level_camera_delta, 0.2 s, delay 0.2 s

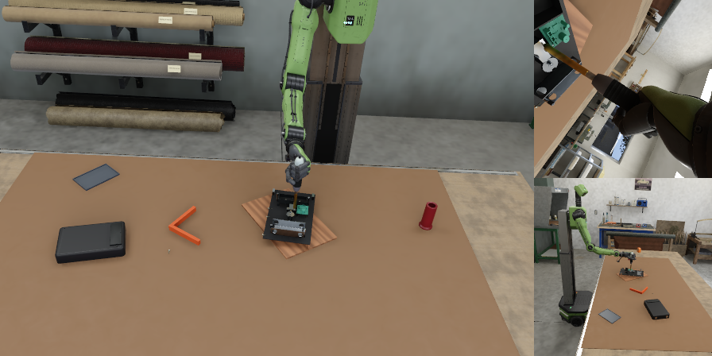R 109 979 1301, -60 8 -80, 80 3 -60, 0, tips 35 64 103, 20 38 68, 5 37 67, -9 34 61. Base. Camera 1953, 3 60 80, 100 -4 0

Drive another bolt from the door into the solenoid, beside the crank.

R501500501500500500500t499501500i500507490m500509492r499510493 B500500500
